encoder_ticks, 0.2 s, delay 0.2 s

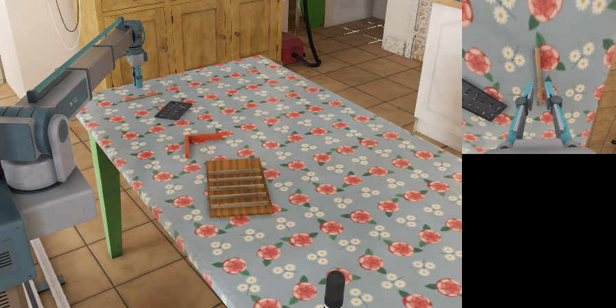R joints -53 88 236 238 0 -88 57, 615 748 68, 0 0 -100, 7 100 0, 20. Torso joints 605. Base. Camera -121 -1232 914, 44 75 -50, 86 -52 -2
1448,3044,236,238,2051,1051,2693,20,605,0,0,2048

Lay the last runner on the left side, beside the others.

1457,3018,243,244,2051,1076,2671,20,605,0,0,2048
